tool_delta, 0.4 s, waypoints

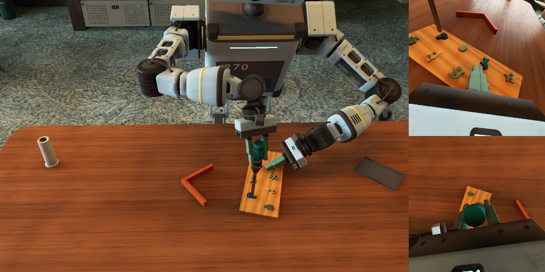R 158 702 772, 12 91 -40, -96 0 -28, 33. L 229 871 907, -85 50 -17, -19 1 98, 0. Base. Camera 893, 0 63 78, 100 0 0

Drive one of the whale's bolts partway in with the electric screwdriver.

R498509497500500500467 L487502505499496499500 B500500500
